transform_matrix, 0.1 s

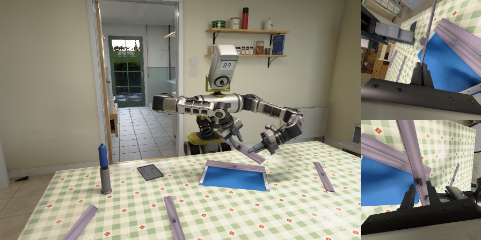R 416 -59 177, -13 55 -83, -8 83 56, 29. L 473 -16 147, -27 -83 -50, -12 54 -83, 4. Base. Camera 1320 -600 554, -93 26 -25, 27 96 0
right matrix: -0.989 -0.079 -0.127 0.416 -0.136 0.827 0.545 -0.059 0.061 0.557 -0.829 0.177; gripper: 0.029
left matrix: -0.956 -0.124 -0.265 0.473 0.159 0.539 -0.827 -0.016 0.246 -0.833 -0.495 0.147; gripper: 0.004
base: 0.000 0.000 0.000

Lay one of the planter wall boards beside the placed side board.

right matrix: -0.989 -0.079 -0.127 0.415 -0.136 0.827 0.545 -0.055 0.062 0.557 -0.828 0.170
left matrix: -0.956 -0.125 -0.265 0.474 0.160 0.539 -0.827 -0.016 0.246 -0.833 -0.495 0.147; gripper: 0.000
